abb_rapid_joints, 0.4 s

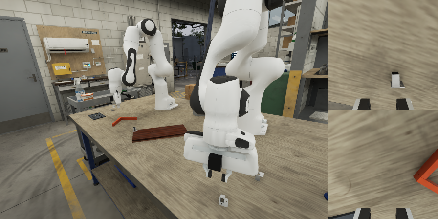R joints 0 4 -14 161 3 14 2, 427 -460 853, 3 -1 -100, 34 94 0, 29. L joints -9 22 -3 137 1 15 7, 569 472 833, 11 4 -99, -34 94 0, 30. Camera 923 667 1168, -62 -72 -30, -74 67 -7
T_ROB_R: MoveAbsJ [0.0,3.6,-14.4,160.7,3.1,14.2,2.2], vmax, fine, tool0;
T_ROB_R: g_MoveTo 29.3;
T_ROB_L: MoveAbsJ [-9.0,21.9,-2.9,136.9,0.7,14.6,7.4], vmax, fine, tool0;
T_ROB_L: g_MoveTo 30.1;

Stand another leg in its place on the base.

T_ROB_R: MoveAbsJ [-10.1,5.7,-17.8,157.3,8.7,15.2,-20.1], vmax, fine, tool0;
